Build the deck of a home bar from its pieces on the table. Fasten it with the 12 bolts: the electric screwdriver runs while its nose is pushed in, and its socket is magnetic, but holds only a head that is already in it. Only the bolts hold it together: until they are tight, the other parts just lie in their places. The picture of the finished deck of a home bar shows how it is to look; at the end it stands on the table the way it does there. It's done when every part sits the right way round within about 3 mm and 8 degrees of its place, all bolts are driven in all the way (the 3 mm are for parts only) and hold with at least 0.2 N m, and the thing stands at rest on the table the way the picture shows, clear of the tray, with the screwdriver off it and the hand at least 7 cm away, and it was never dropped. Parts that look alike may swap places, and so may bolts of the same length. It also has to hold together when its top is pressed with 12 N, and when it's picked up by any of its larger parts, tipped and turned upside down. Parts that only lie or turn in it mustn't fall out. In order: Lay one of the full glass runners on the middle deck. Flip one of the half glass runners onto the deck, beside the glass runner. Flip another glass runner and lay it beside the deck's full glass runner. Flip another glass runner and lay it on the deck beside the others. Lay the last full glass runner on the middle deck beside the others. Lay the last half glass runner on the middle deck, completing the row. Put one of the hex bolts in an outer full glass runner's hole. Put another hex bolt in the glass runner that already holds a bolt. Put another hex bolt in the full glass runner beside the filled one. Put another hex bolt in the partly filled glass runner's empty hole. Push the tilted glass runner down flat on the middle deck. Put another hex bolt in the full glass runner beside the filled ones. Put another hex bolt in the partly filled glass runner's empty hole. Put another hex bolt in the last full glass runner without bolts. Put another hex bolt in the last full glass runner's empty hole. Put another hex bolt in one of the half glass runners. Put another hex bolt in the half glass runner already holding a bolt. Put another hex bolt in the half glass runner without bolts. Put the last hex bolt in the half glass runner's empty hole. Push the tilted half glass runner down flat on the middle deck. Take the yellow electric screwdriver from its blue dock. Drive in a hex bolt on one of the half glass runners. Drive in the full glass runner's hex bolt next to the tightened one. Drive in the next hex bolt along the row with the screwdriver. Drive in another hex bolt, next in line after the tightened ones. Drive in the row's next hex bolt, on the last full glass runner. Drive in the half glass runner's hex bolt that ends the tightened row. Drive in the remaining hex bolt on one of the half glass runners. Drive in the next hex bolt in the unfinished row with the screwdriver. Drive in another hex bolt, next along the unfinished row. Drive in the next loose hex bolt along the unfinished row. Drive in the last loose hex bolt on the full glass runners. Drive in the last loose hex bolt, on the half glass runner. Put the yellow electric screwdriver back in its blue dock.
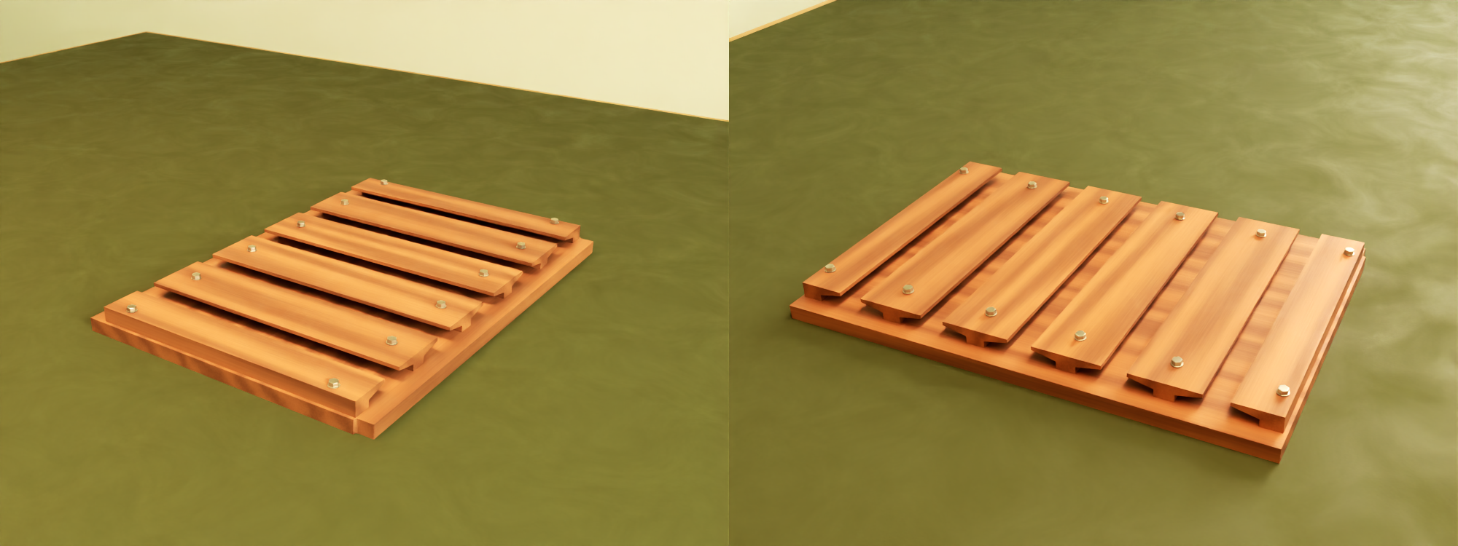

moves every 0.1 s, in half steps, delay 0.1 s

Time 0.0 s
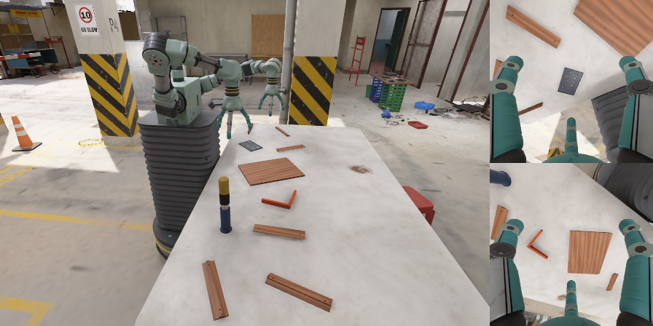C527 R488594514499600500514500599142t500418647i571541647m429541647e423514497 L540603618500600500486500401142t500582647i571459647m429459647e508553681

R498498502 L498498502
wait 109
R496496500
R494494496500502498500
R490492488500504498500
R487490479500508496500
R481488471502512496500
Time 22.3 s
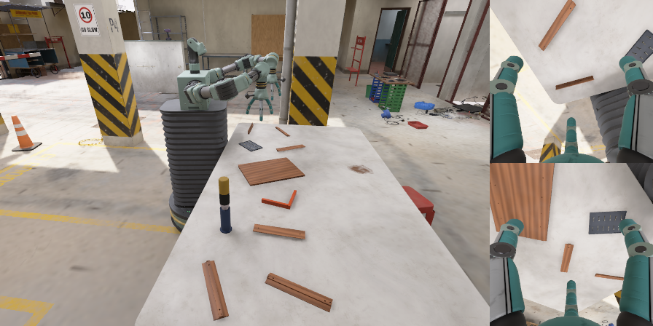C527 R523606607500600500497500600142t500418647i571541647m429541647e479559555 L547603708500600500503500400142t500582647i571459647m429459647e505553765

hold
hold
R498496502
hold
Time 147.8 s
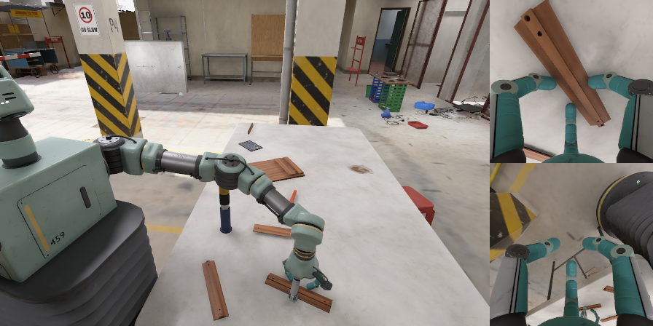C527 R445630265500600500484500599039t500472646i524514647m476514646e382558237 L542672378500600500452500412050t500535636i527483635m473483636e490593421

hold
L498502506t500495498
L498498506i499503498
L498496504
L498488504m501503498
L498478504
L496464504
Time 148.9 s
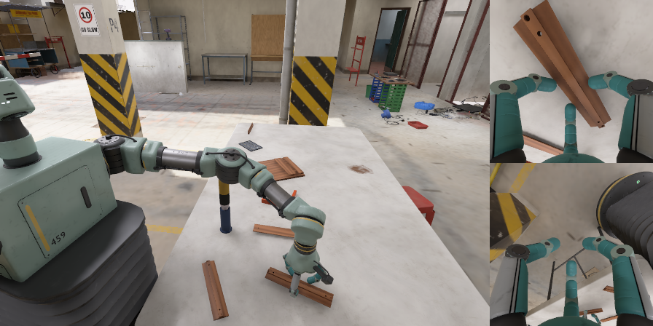C527 R445630265500600500484500599039t500472646i524514647m476514646e381558237 L542665378500600501452501412049t500535635i526483634m474483634e490589423

L498426502m501503499
L498438502
L498450504
L496468504
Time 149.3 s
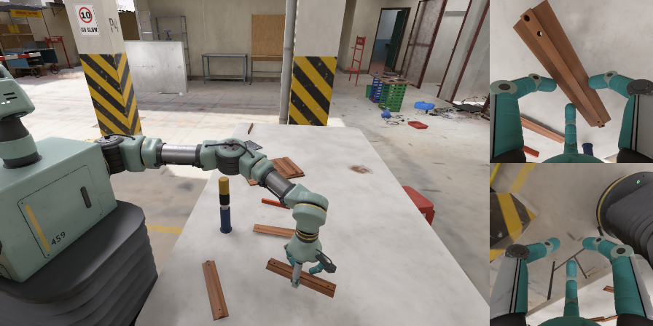C527 R445630265500600500484500599039t500472646i524514647m476514646e381558237 L542655378500600501452501412049t500535635i526483634m474483634e490582424

L496482504
hold
L498494502
hold
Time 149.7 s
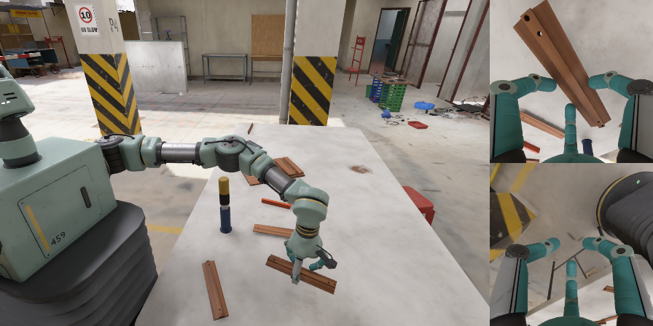C527 R445630265500600500484500599039t500472646i524514647m476514646e381558237 L542652378500600501452501412049t500535635i526483634m474483634e490580425

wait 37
R502498504500496498500 L498498504500498500500
R506500510502490496500 L496496502500496500500
R515502519506476492500m499500500 L496496502498492500500
R525504529508462488500 L496496502498486500500
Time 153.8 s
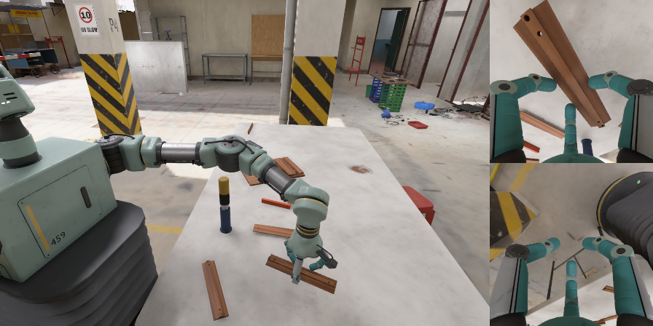C527 R445630266501600500483500599039t500472646i524514647m476514646e381558237 L542652378500600501453501412049t500535635i526483634m474483634e490580424

R539508539513444482500t500499500i501501500 L496496502498480500500
R550512550517428477500 L496496502498476500500
R560516558519416471500t500499500m499501500 L494496502498470500500
R568518567521410467500 L494494502498464498500
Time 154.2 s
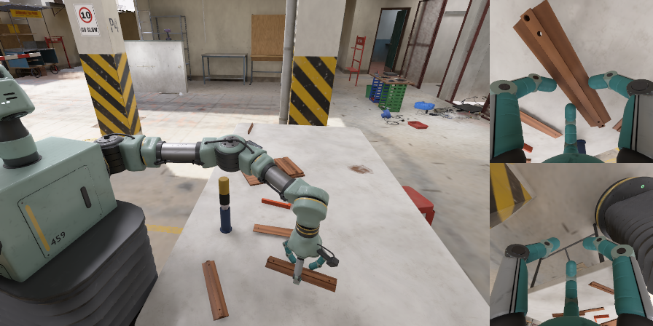C527 R450632271507600507459497591041t500471646i525514647m475514646e383560237 L542651378500600500461500408049t500535635i526483634m474483634e490580425

R571518571522408461500t500499500i501500500 L494494502498458498500
R573518573522410455500e538536503 L494494502498454498500
R575518575524414447500t500499500i501501500m499500500 L494496502498450500500
R575518573524418441500 L492496502498448500500
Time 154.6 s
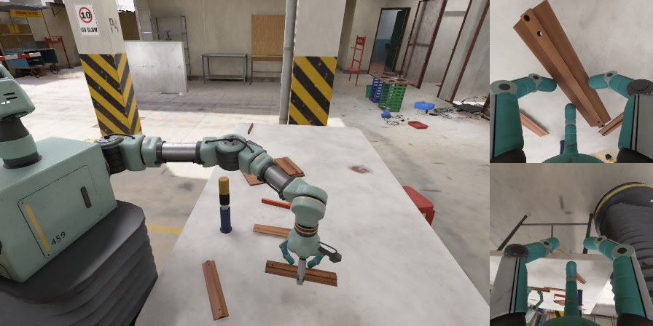C527 R461635281518595524421499562043t500471646i525515647m474515646e388565237 L542651378501600499480500402049t500535635i526483634m474483634e490580427

R577520573524422435500t500499500i501501500m499501500 L492496502498446500500
R577522571525426431500 L492494502498446498500
R579524573527432427500 L492494500498446498500
R579526575527438423500 L494494500498448498500
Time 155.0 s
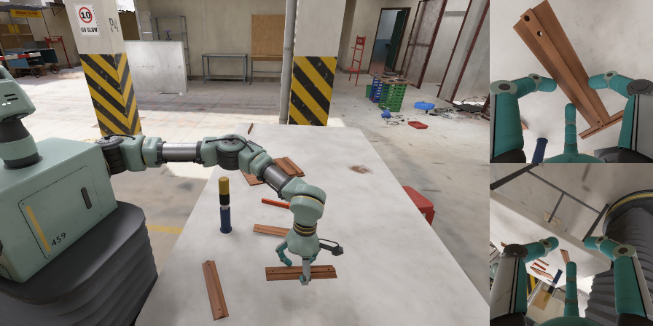C527 R474638293530583546405521525045t500470646i526516647m474515646e393574237 L541651378501600499508499400049t500535635i526483634m474483634e490580428

R581526577527446419500 L494496500498448500500
R583528579525452415500 L494496502498448500500
R585528581523460413500 L492496502498448500500
R587530583523466411500 L492496502498446498500
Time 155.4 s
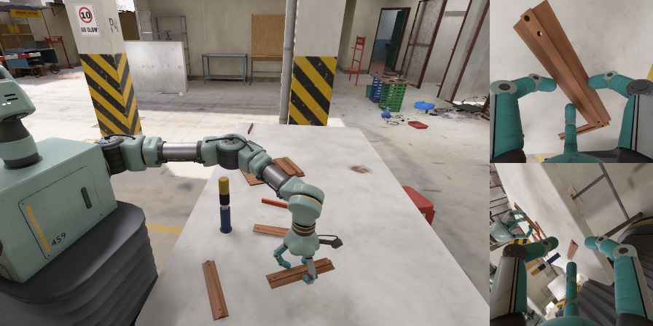C527 R488642306542557570420560499045t500469646i527516647m473516646e400596240 L540650377502600498538498408049t500535635i526483634m474483634e490580430

R587530583521472411500 L492496502498446498500
R587530583517476413500 L494494502498446498500
R585528585513482416500 L494494502498448498500
R585526587511488420500 L494494502498452498500
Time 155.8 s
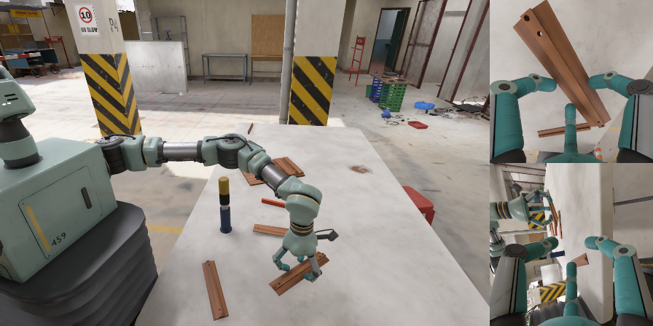C527 R500645318548531582450587496045t500469646i527516647m473516646e405615248 L540650377503600498560496420049t500535635i526483634m474483634e490580431

R581524589509492430500 L494494502498456500500
R575520589506494440500 L494494500498460500500
R567514589504496456500 L494494500498466500500
R561508588503498470500 L494496500498472500500
